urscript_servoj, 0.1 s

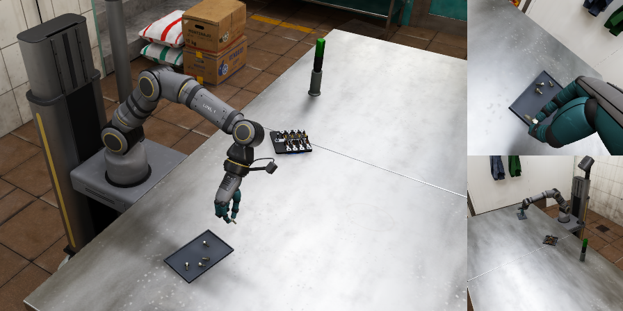R joints -9 28 -18 74 -28 77 103, 534 -135 71, 13 1 -99, -20 -98 -3, 1, tips 13 29 104, 13 47 106, 6 37 60. Torso joints 309. Base. Camera 998 -889 949, -41 68 -61, 85 52 1
servoj([-0.1594, 0.4901, -0.3174, 1.2965, -0.4883, 1.3490, 1.8006])
rq_move(253)
set_thumb([0.013, 0.029, 0.104])
set_index([0.013, 0.047, 0.106])
set_middle([0.006, 0.037, 0.060])
set_torso([0.309])
set_base([0.000, 0.000, 0.0000])

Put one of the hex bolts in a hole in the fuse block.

servoj([-0.1604, 0.4901, -0.3175, 1.2966, -0.4892, 1.3496, 1.8017])
set_thumb([0.013, 0.030, 0.104])
set_index([0.014, 0.045, 0.105])
set_middle([0.006, 0.037, 0.061])
set_base([0.000, 0.048, 0.0000])
